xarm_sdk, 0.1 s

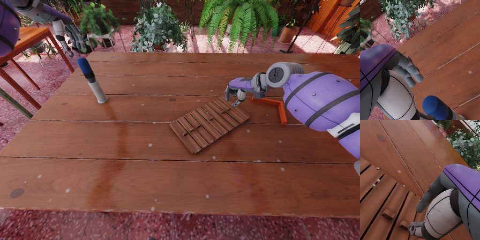R 669 -54 64, 7 5 -100, 62 78 8, 9, tips 15 30 124, 15 64 125, 6 44 74, -10 40 66. L 575 539 247, -2 -5 -100, -96 -27 4, 58, tips 15 -10 124, 21 -83 125, 4 -83 125, -12 -84 122. Base. Head 17 50. Camera 180 23 475, 61 19 -77, 29 -96 0
right.set_servo_cartesian([668.7, -54.2, 63.6, 175.6, 1.4, 141.3])
right.set_gripper_position(80)
right.move_thumb(15.2, 29.7, 124.3)
right.move_index(15.3, 63.9, 125.1)
right.move_middle(5.9, 43.6, 74.3)
right.move_ring(-9.9, 40.4, 65.9)
left.set_servo_cartesian([575.2, 538.6, 246.5, 177.9, -2.2, -74.5])
left.set_gripper_position(510)
left.move_thumb(15.0, -10.2, 123.9)
left.move_index(20.7, -82.7, 125.2)
left.move_middle(3.5, -82.8, 124.7)
left.move_ring(-12.4, -83.6, 121.8)
base.move(0.0, 0.0, 0.0)
head.move(17.1, 50.1)

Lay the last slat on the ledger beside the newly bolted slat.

right.set_gripper_position(84)
right.move_thumb(15.3, 29.4, 124.3)
right.move_index(15.3, 64.7, 125.3)
right.move_middle(5.9, 43.6, 74.4)
right.move_ring(-9.9, 40.7, 66.0)
left.set_servo_cartesian([573.6, 539.3, 245.0, 178.7, -1.4, -74.5])
left.set_gripper_position(511)
left.move_thumb(14.8, -10.0, 123.9)
left.move_index(20.7, -82.9, 125.2)
left.move_ring(-12.4, -84.3, 121.8)
base.move(0.0, -0.2, 0.0)
